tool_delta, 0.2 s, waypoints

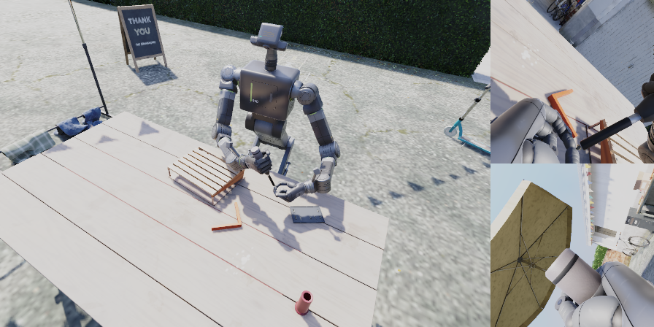R 151 637 820, 85 -52 6, -1 -14 -99, 0, tips 36 65 102, 20 35 72, 5 34 72, -9 29 68, -21 28 67. L 174 829 822, -87 13 48, 45 -22 87, 0, tips 18 -41 106, 19 -53 107, 6 -45 63, -10 -43 56, -22 -42 51. Base. Camera 948, 3 65 76, 100 -5 0

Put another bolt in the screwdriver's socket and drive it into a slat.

R501500501500499500500t497509495i503510482m500508483r498514483l499511480 L503500501t500496497i501504497m500500500r500501500l501500500 B500500500
